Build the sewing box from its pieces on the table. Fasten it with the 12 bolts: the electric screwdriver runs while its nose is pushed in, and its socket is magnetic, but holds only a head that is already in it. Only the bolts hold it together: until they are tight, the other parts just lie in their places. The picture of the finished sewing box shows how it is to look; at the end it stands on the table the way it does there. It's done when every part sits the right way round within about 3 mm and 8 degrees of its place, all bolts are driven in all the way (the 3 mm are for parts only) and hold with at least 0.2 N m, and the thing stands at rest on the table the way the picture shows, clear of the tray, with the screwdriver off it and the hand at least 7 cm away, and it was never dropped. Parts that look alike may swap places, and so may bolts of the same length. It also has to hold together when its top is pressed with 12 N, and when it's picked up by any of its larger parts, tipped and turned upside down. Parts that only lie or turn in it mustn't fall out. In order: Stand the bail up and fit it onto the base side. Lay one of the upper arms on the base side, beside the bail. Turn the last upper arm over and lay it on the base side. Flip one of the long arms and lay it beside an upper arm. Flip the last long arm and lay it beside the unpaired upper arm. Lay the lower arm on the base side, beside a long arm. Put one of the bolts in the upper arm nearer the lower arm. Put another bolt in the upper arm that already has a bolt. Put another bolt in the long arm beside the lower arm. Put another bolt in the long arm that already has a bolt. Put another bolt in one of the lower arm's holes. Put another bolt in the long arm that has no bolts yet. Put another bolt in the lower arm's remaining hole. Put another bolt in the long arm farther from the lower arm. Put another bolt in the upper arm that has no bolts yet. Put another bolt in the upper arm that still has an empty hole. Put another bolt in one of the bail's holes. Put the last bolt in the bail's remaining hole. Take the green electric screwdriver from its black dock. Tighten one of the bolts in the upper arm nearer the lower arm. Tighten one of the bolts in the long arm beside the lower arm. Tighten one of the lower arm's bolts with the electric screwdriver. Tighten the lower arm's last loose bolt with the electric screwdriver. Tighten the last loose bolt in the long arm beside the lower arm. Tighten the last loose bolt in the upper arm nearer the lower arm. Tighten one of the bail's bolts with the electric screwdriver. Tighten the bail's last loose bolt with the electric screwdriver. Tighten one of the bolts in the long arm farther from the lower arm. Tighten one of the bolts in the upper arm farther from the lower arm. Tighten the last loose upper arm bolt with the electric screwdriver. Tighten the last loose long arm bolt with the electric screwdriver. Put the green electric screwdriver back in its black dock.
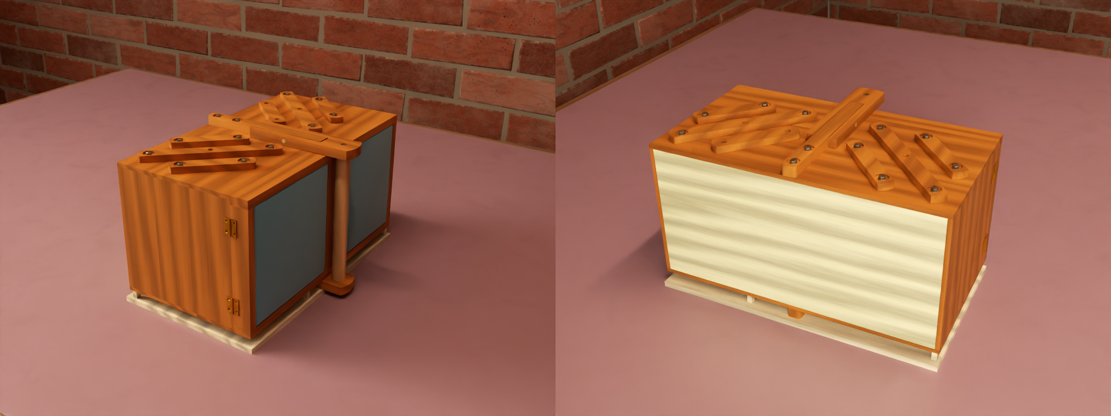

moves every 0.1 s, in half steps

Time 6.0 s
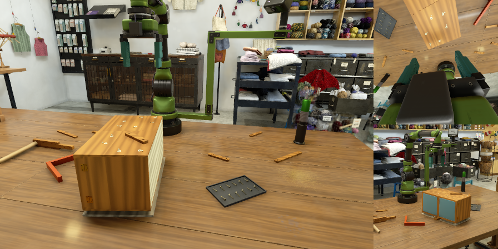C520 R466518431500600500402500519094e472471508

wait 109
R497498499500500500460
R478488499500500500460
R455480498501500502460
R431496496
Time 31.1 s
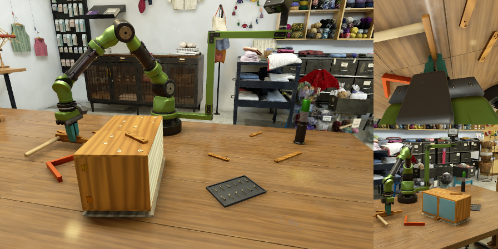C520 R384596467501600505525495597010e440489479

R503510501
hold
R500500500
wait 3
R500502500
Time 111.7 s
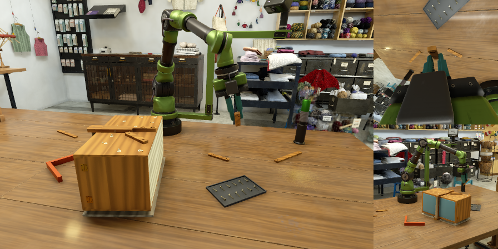C520 R538554418525597498403525503015e487479484

R414472435481498523500
R411470438481498523500
R411468443482498524500
R408466445484500523500
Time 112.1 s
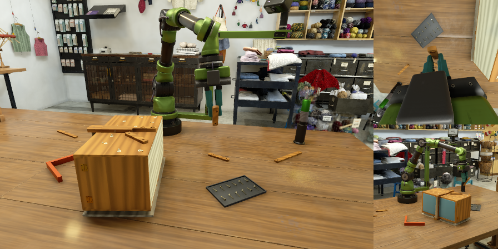C520 R522549406511598486401511499015e485479484

R407464447485502525500
R405464451485502525500
R405462456485504525500
R404458458486504527500
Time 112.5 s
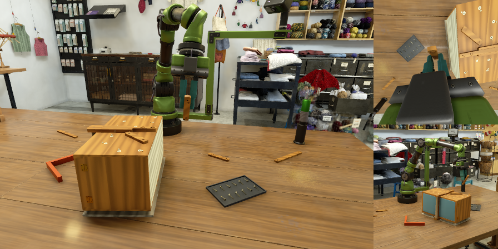C520 R501541395493596475400493500015e483479483

R405456463486506527500
R402456467487506526500
R401452472487508526500
R402450478488508528500
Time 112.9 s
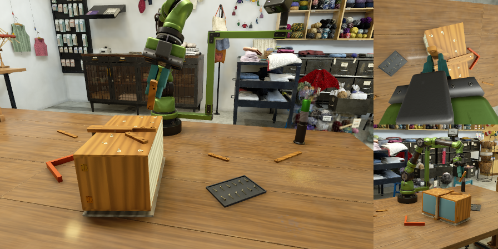C520 R478530387471589465404472507015e482479483

R402446483488508528500
R401446485489510529500
R402446490489512529500
R401446497491512528500
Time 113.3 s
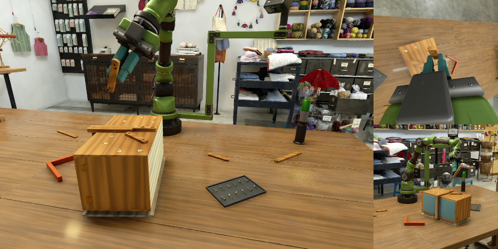C520 R456519383450578461413453517015e480479483

R401442504491514528500
R401442509489514529500
R402444515490516531500
R404452518492516530500
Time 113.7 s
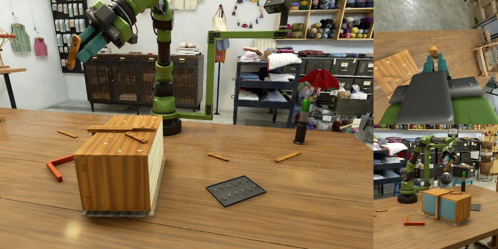C520 R438508385433564462426439528015e479478484

R421476520493514525500
R442500520495512519500
R469506511497506511500
hold
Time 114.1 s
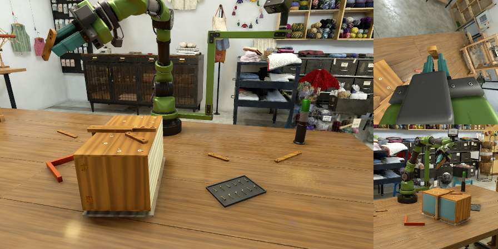C520 R422504389420550467440429537015e478477485

hold
hold
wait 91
R503496501505496501500
R513490502515488505500
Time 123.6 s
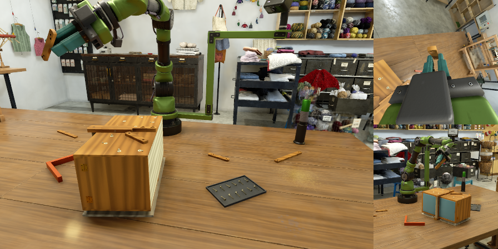C520 R422504389420550467440428536015e478477485

R523492503526480508500
R530506504536472509500
R535518505541466511500
R538526506542464513500
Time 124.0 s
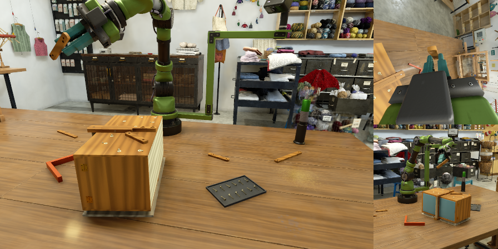C520 R427504390423553464441420510015e478476488

R537532508543464514500
R537534511543464514500
R538534513540462514500
R540536514540462514500
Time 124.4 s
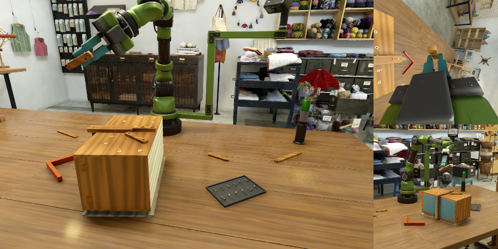C520 R436512392428557460455418464015e478475492

R541538515539462515500
R541540518539462515500
R541540518537460516500
R540542521538460517500
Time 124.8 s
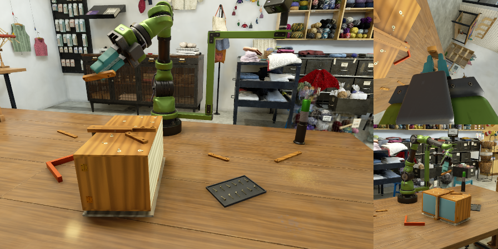C520 R445520396433561457479429432015e478473497

R539542524538460517500
R537542525535460517500
R538544526535460517500
R535546528536460518500
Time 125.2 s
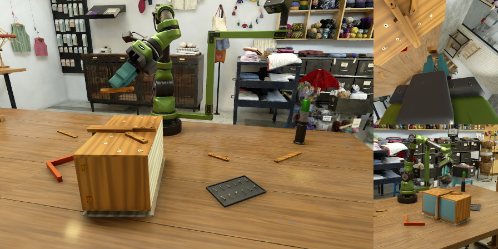C520 R454529401438564454512450414015e477472501

R534546531533460518500
R534548531533458518500
R533550534533458518500
R531552533532460519500
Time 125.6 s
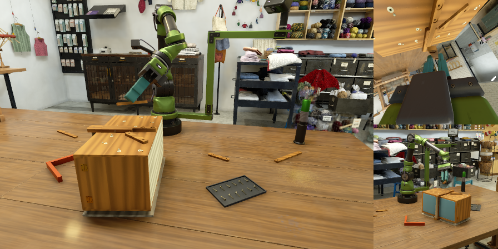C520 R461540408444568452544476414015e477471505

R527550531528464516500
R523548528524468514500
R517544522518476511500
R511540515511484507500
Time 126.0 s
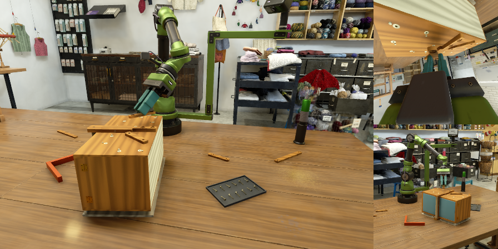C520 R466550414448570452565497424015e477471506

R507530508506490503500
R504514502503496501500
hold
hold
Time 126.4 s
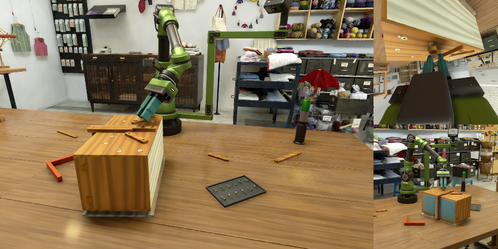C520 R467554415449571451569500427015e477471505

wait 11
R500502500
R500504500
R500510500
R500512500
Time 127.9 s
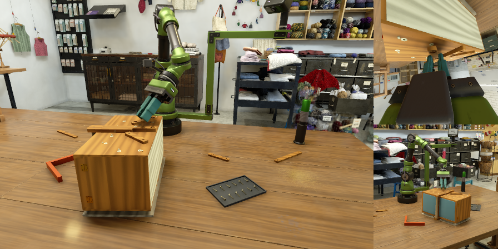C520 R467555415449571451569500427015e477472504

R500510500
R498508501
R498506501
R500504500
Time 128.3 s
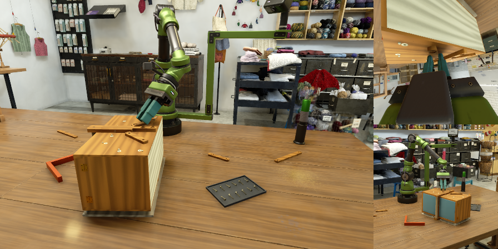C520 R467557415449571451569500427015e478472504

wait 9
R500502500
R500500500500500500514
R500500500500500500509
hold
hold
R500498500
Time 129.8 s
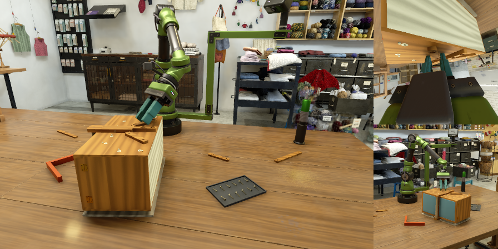C520 R467557415448571451569500427024e478472504

R500488500
R500474500
R500468500
R500470500
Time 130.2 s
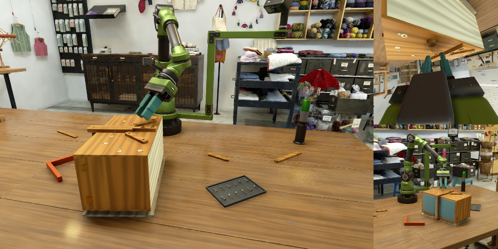C520 R467552415449571451569500427024e477471506

R500480500
R500492500
hold
hold
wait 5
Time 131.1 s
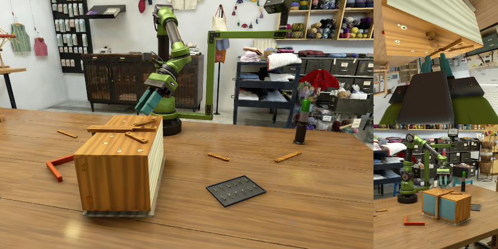C520 R467550415448571451569500427024e476471507

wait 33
R502498499500500500526
R511490503500506500500
R526480506500514500500
R547488510500528500500
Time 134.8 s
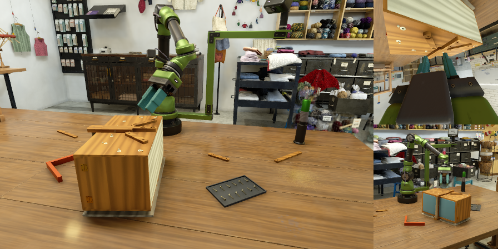C520 R469548415446571454565500424036e477471507

R567506516500542500500
R582522522500548500500
R587534526500550500500e568530430
R588542528500550500500
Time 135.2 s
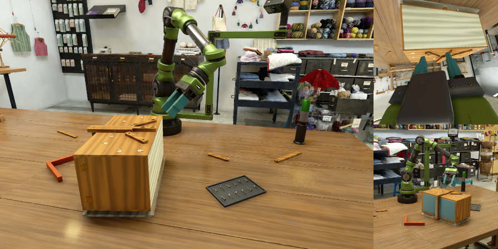C520 R488552421433571477532500405050e488475494

R589544529500550500500
R589548529500548500500
R588550532500546500500
R586552533500546500500
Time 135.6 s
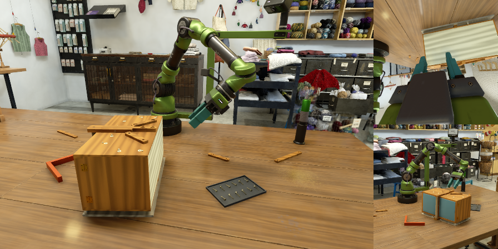C520 R508563427429570502496500400050e503486481

R584554532502546499500
R582558533502546499500e545564453
R580560534499546498500
R575564533499546498500
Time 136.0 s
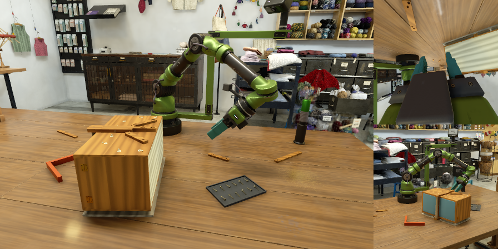C520 R523574433433571524466500406050e514500472

R572568532499546498500
R556566525500536500500
R538560517502524499500
R518538508501512497500
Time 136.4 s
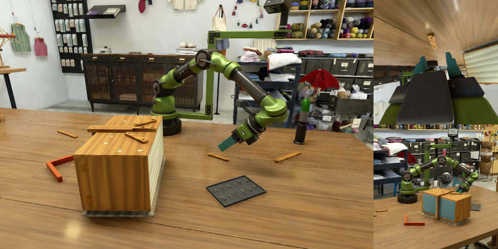C520 R536589439442570542442500419050e520513466

R505514501499504498500
hold
hold
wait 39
R500502500500500500497
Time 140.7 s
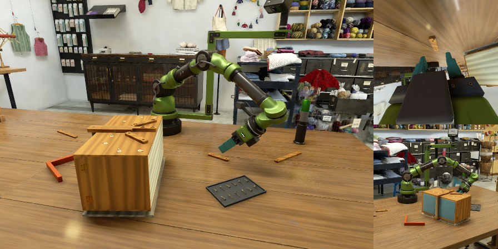C520 R536589439443571542441500419050e521514465

R500504500500500500496
R502508499500500500508
R502512499
R502518499500498500497
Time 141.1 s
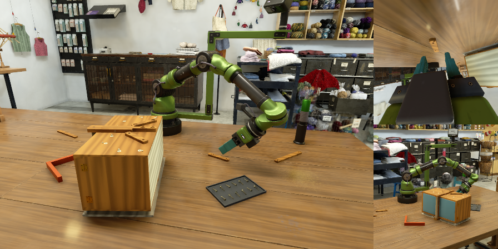C520 R536591439443571542441500419046e521515465

R501528497
R502530499
R500526500500498500497
R500518500
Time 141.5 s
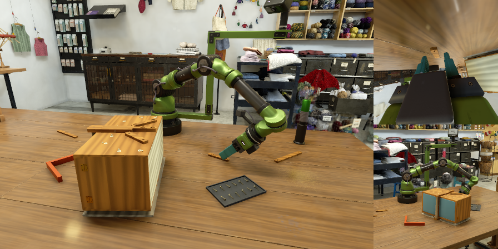C520 R537596439442571541442500419041e522518464

R500514500500500500497
R502510499
R500508500499500498497
R500506500
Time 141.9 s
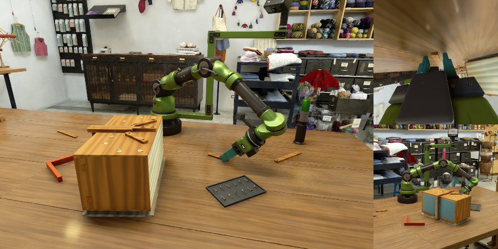C520 R537599439442571541442500418035e522520463

R500502500500500500497
hold
R500500500500500500497
hold
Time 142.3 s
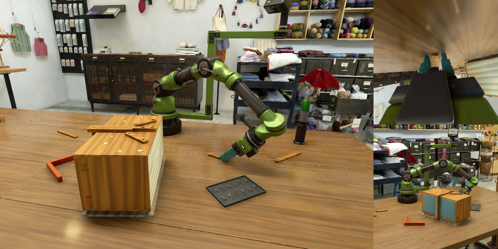C520 R537600439442571541442500418029e522520463

R500500500500500500497
hold
R500500500500500500497
hold
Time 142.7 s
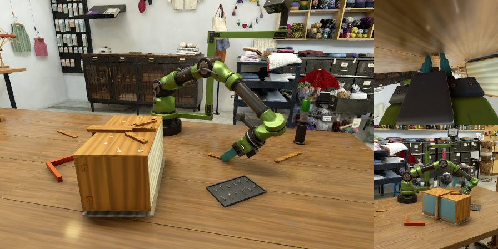C520 R537600439442571541442500418023e522520463

R500500500500500500497
hold
R500500500500500500497
hold
